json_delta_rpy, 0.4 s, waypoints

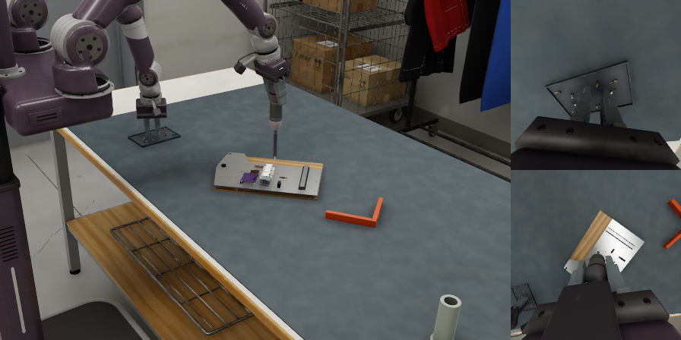R 611 -207 243, 29 0 -96, -3 -100 -1, 36. L 432 218 23, 8 17 -98, -89 46 1, 21. Base. Camera -435 -1485 845, 54 71 -45, 80 -60 2

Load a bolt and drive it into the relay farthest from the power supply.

{"right": {"position": {"x": -0.1, "y": 0.6, "z": 1.3}, "grip": 0.28}, "left": {"position": {"x": 1.6, "y": 3.3, "z": 11.5}, "rotation": {"roll": -6.5, "pitch": 3.3, "yaw": -0.2}, "grip": 0.25}, "base": {"forward": 0.0, "left": 0.2, "turn_left": 0.0}}
